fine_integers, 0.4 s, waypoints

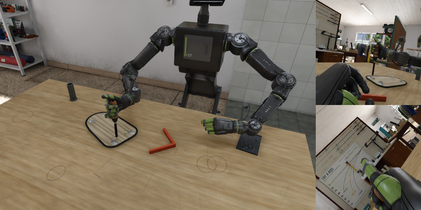R 707 -187 220, 81 58 6, 56 -81 14, 0, tips 66 95 80, 21 41 78, 5 35 71, -11 36 73, -29 50 77. L 469 140 89, -21 -88 -43, -74 43 -52, 3, tips 18 -34 107, 18 -60 108, 6 -44 74, -10 -40 66, -22 -39 60. Base. Camera 1330 255 728, -78 -32 -54, -38 93 0
70745,-18691,22038,-18059,-7135,-20098,0,6550,9523,7952,2135,4142,7776,501,3476,7085,-1102,3598,7274,-2901,5002,7659,46931,14008,8899,7917,-21023,11695,332,1777,-3367,10671,1808,-6047,10795,636,-4352,7410,-982,-3984,6599,-2160,-3889,5976,0,0,0

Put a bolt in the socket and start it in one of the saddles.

70723,-18732,21521,-17995,-7119,-20066,0,6374,9474,8151,2142,4145,7489,501,3618,6649,-1104,3646,6917,-2893,5012,7613,46937,14095,8942,7929,-20942,11658,217,1780,-3447,10665,1811,-5975,10780,575,-4242,7311,-985,-4148,6460,-2131,-3977,5958,-28,-23,-4
